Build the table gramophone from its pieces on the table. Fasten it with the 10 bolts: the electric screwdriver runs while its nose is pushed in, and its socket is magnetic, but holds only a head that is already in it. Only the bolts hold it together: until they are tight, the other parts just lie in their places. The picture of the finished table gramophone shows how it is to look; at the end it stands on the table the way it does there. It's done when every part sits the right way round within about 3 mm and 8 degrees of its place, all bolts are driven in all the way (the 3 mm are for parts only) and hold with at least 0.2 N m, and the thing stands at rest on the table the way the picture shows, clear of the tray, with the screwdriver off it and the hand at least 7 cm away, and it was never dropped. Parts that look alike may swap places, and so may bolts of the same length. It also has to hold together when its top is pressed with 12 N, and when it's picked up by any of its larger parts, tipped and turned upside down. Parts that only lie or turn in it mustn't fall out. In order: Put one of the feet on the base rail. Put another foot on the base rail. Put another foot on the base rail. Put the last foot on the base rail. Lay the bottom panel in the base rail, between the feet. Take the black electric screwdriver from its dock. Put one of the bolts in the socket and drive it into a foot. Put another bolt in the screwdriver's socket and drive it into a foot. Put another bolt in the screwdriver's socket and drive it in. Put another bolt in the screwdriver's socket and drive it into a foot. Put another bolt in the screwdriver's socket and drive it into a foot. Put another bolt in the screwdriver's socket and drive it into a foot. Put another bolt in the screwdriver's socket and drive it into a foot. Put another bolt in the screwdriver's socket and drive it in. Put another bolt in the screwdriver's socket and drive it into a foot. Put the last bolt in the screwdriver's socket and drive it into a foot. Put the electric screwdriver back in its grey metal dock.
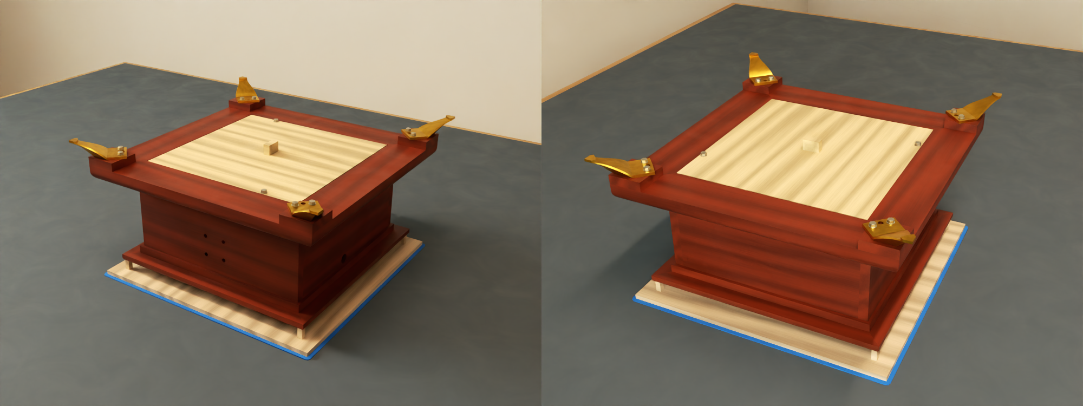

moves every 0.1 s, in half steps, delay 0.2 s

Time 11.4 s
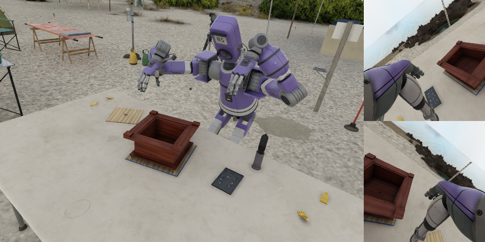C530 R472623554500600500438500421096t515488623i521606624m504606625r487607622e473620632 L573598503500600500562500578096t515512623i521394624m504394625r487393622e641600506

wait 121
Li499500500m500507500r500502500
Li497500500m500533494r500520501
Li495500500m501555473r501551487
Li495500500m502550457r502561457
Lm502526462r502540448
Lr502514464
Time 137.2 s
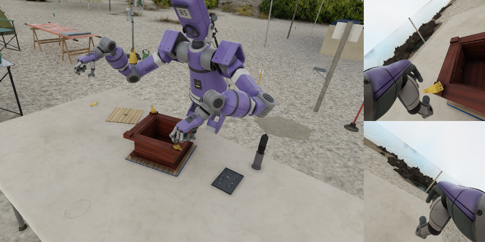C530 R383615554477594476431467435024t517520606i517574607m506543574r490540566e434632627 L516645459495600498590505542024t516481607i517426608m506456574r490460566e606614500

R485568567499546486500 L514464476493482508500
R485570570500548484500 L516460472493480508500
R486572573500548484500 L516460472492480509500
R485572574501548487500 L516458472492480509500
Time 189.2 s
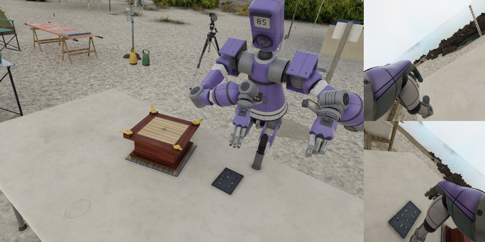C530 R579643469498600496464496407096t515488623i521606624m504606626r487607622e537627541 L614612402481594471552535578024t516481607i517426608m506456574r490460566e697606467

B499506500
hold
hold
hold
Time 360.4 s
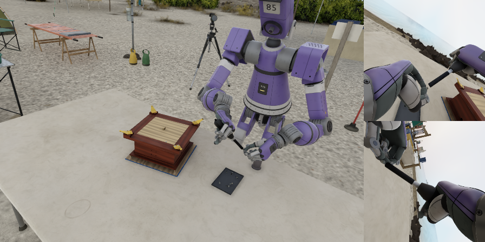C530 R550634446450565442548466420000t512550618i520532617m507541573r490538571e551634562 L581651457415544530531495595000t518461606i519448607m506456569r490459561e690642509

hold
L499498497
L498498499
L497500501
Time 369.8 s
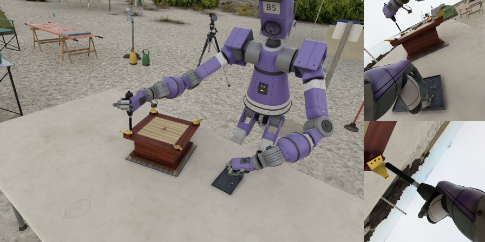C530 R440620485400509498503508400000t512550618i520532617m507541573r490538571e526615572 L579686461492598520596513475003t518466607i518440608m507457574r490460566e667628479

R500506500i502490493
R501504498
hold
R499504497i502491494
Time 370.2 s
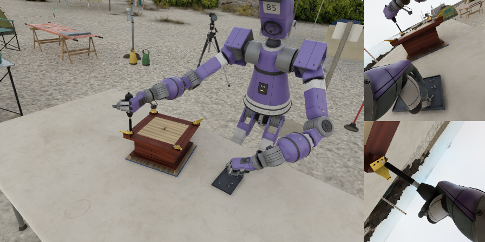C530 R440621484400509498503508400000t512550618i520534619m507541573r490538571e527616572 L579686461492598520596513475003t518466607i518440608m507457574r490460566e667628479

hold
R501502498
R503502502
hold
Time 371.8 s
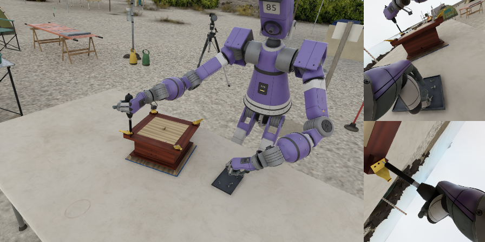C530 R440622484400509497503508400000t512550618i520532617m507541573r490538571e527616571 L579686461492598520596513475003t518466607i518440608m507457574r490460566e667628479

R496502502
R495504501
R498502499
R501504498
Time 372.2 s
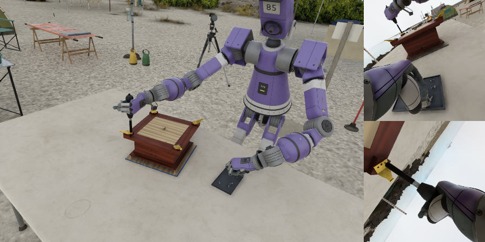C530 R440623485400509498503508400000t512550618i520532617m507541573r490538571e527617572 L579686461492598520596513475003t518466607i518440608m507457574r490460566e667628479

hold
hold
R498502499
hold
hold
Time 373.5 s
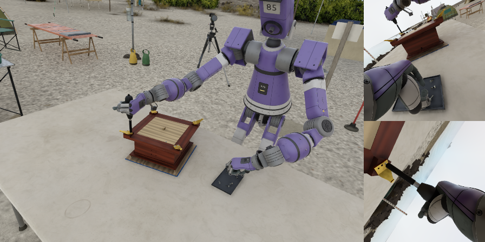C530 R440624485401510498503508400000t512550618i520532617m507541573r490538571e528617571 L580686461492598520596513475003t518466607i518440608m507457574r490460566e667628479

R500512500
hold
hold
hold
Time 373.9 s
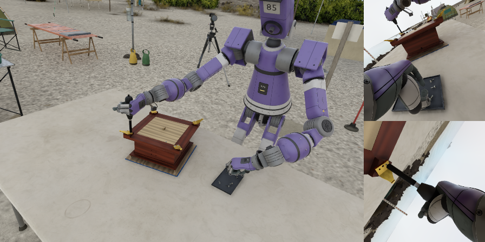C530 R440624484401511497503508400000t512550618i520532617m507541573r490538570e528617570 L580686461492598520596513475003t518466607i518440608m507457574r490460566e667628479

hold
hold
hold
hold
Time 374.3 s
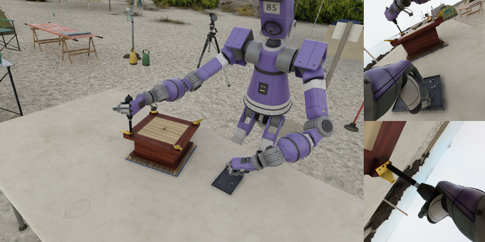C530 R440624484401511497503508400000t512550618i520532617m507541573r490538570e528617570 L580687461492598520596513475003t518466607i518440608m507457574r490460566e667628479

hold
hold
hold
R500510500
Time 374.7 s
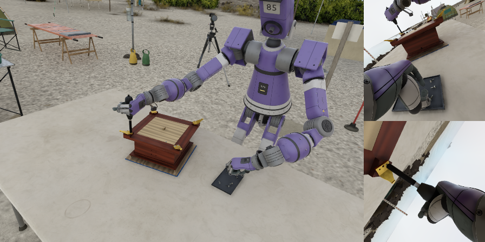C530 R440624484401511497503508400000t512550618i520532617m507541573r490538570e528617570 L580686461492598520596513475003t518466607i518440608m507457574r490460566e667628479

hold
R502510501
hold
R500510500
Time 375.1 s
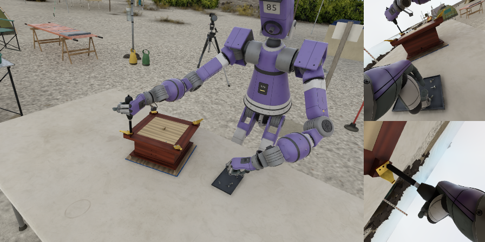C530 R440625484401511497503508400000t512550618i520532617m507541573r490538570e528617570 L580686461492598520596513475003t518466607i518440608m507457574r490460566e667628479

hold
hold
hold
R500510500
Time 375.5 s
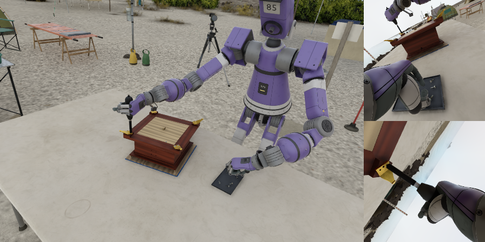C530 R440625484401511497503508400000t512550618i520532617m507541573r490538570e528617570 L580686461492598520596513475003t518466607i518440608m507457574r490460566e667628479

hold
hold
hold
R502510501
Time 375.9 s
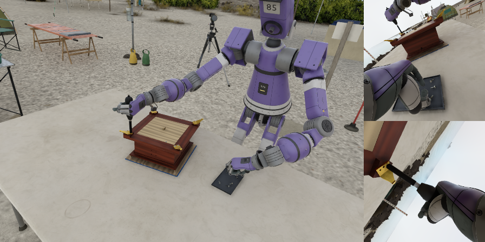C530 R440625484401511497504508400000t512550618i520532617m507541573r490538570e528617570 L580686461492598520596513475003t518466607i518440608m507457574r490460566e667628479

hold
hold
R500510500
R500512500
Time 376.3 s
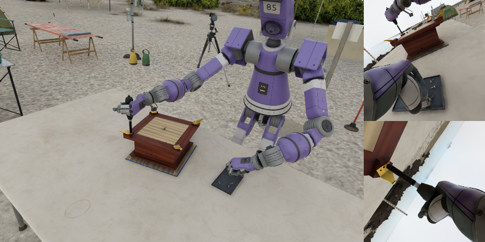C530 R440625484401511497504508400000t512550618i520532617m507541573r490538570e528618570 L580686461492598520596513475003t518466607i518440608m507457574r490460566e667628479

hold
hold
hold
hold
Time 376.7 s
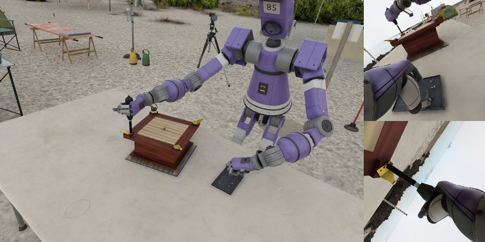C530 R440625484401511497504508400000t512550618i520532617m507541573r490538570e529618570 L580686461492598520596513475003t518466607i518440608m507457574r490460566e667628479

hold
hold
hold
hold
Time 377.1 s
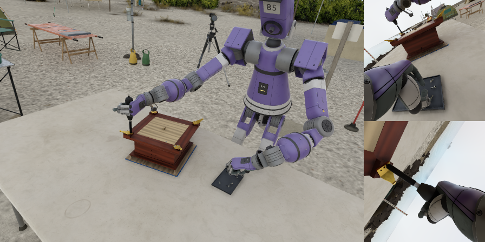C530 R440625484401511497504508400000t512550618i520532617m507541573r490538570e529618570 L580686461492598520596513475003t518466607i518440608m507457574r490460566e667628479

R500512500
hold
hold
hold
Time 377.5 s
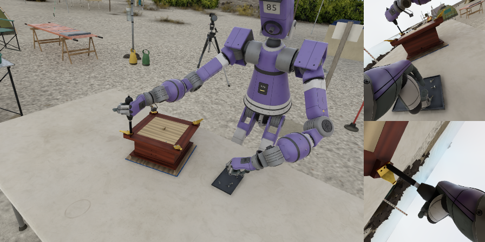C530 R440625484401511497504508400000t512550618i520532617m507541573r490538570e529618570 L580686461492598520596513475003t518466607i518440608m507457574r490460566e667628479

hold
hold
hold
hold
R499506502
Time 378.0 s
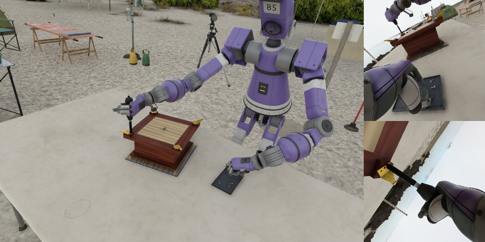C530 R440625484401511497504508400000t512550618i520532617m507541573r490538570e529618570 L580686461492598520596513475003t518466607i518440608m507457574r490460566e667628479

R501498503
R502490501
R502484501
R501478498
R501470498 L500498500499500502500
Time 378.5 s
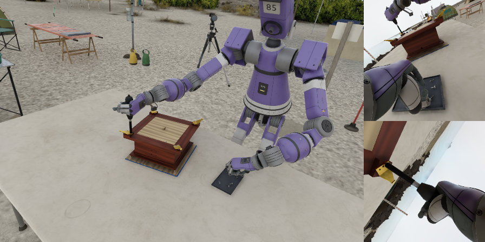C530 R440624485401511498503508400000t512550618i520532617m507541573r490538570e528617571 L579687461492598520596513475003t518466607i518440608m507457574r490460566e667628479

R503482499
hold
hold
L502502501
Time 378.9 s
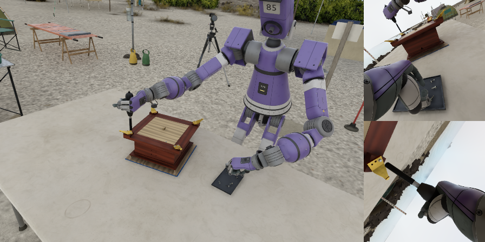C530 R440620484400509498503508400000t512550618i520532617m507541573r490538571e527616571 L579686461491598520596514475003t518466607i518440608m507457574r490460566e667628479

hold
hold
hold
hold
hold
hold
hold
hold
hold
hold
hold
hold
hold
hold
hold
hold
hold
hold
hold
hold
hold
hold
L500500500
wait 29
Lt500499500i500501500
L498506508i500502500
L494514519500498500500
L492520526500496500500
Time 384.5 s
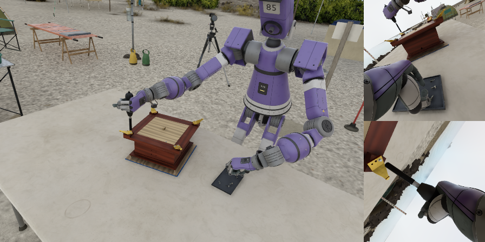C530 R440620484400509498503508400000t512550618i520532617m507541573r490538571e527616571 L579687461491598520596514475002t518466607i518440608m507457574r490460566e667628479

L494522522500494500500
L497520514
R500498500 L500520509
L501514503
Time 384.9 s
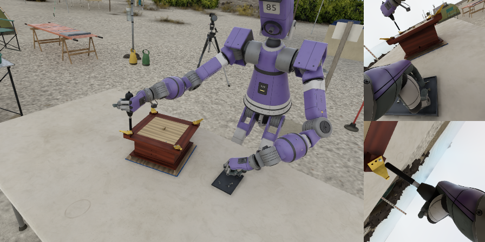C530 R440620484400509498503508400000t512550618i520532617m507541573r490538571e527616571 L578691466491598520597514478001t518465607i518441608m507457574r490460566e668630482

hold
Lt500500499
hold
L499502502
Lt500501501
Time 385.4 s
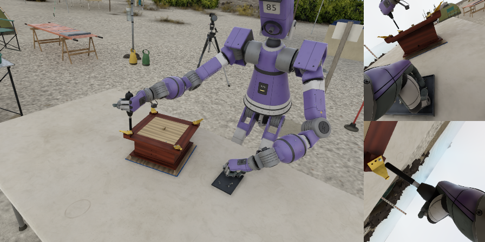C530 R440620484400509498503508400000t512550618i520532617m507541573r490538571e527616571 L578693466490598520597514478000t518464606i518441608m507457574r490460566e667631483

hold
Lt499499502i500503500
L500502500t500497501i501505500
Lt500497501i501505500
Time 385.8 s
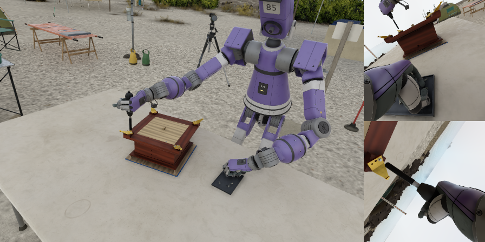C530 R440620484400509498503508400000t512550618i520532617m507541573r490538571e527616571 L578693466490598520597514478000t518464605i518441608m507457574r490460566e667632483

L500502500t500498501i501505500
Lt500499501
Lt500498501
Lt500500499i500502498
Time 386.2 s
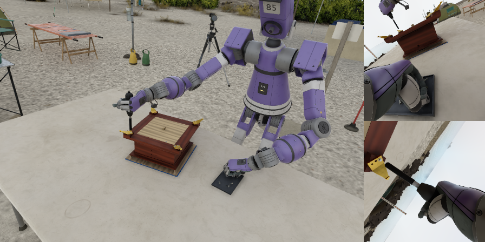C530 R440620484400509498503508400000t512550618i520532617m507541573r490538571e527616571 L578693466490598520597514478000t518461606i519447608m507457574r490460566e667632483

Lm500500498r500500498
Lt500499499i500504498m500500497r500500497
Li500503499m500500497r500500497
Lm500500497r500500497
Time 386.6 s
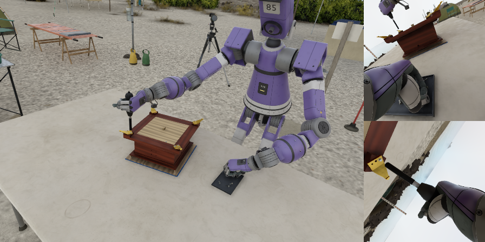C530 R440620484400509498503508400000t512550618i520532617m507541573r490538571e527616571 L578693466490598520597514478000t518461605i519448608m507457573r490460565e667632483

Lr500499498
Lm500499498r500499498
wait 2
Le495514518
hold
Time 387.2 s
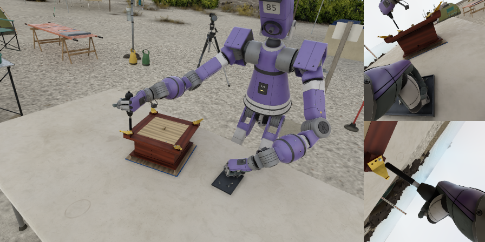C530 R440620484400509498503508400000t512550618i520532617m507541573r490538571e527616571 L578693466490598520597514478000t518461606i519448608m507456569r490459561e667632483

hold
hold
hold
hold
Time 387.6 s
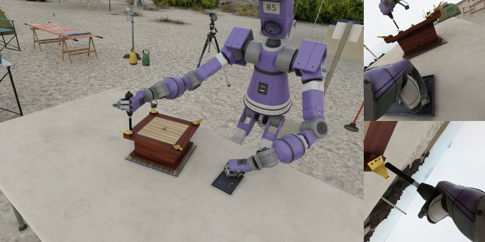C530 R440620484400509498503508400000t512550618i520532617m507541573r490538571e527616571 L578693466490598520597514478000t518461606i519448608m507456569r490459560e666633485

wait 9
R504488500 L503490499
R508472498499500497500 L503476499501498498500
R531470490498496492500 L502464497502486497500t500498499
R563482478497492485500 L503462495503470495500
R587496469499490478500 L508466493504456493500
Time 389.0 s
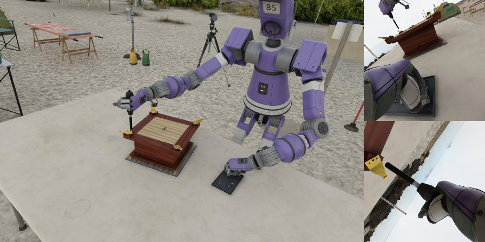C530 R441618484400509498503508400000t512550618i520532617m507541573r490538571e527616572 L578692466491598520597514478000t518461606i519449608m507456569r490459560e668633484

R595496467497488477500 L512468491506446490500
R598502466495488476500 L512468491508442491500
R596508469495488476500 L514468492510442494500
R596510469495486476500 L517468491514442499500
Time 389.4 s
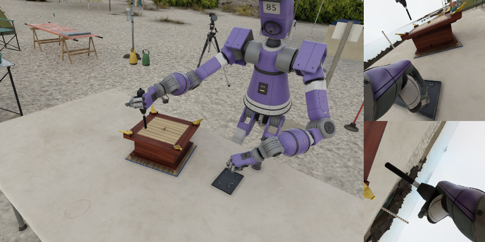C530 R458615478403522490511505401000t512550618i520532617m507541573r490538571e527617574 L580683465491598520599508509000t518461606i519449608m507456569r490459560e675632485

R597512468494484478500 L518468489518442501500
R597512468494484478500 L519468488522444506500
R594514468494484478500 L519466488525450512500
R594516468493486480500 L520466489531454518500t500497499
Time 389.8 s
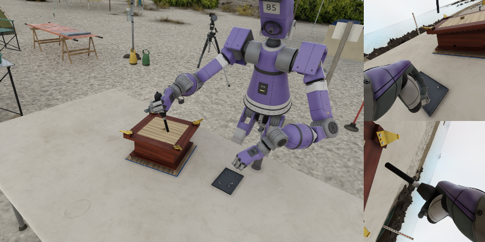C530 R479618471409536479522498403000t512550618i520532617m507541573r490538571e530621573 L583676463483595525586502551000t518461606i519449608m507456569r490459560e682635490

R595518467493486480500 L521468487534458522500
R595520467493484480500 L520470486536464525500
R598520466493484480500 L520470486539470532500t500498499
R597524468494484478500 L520472486542476535500
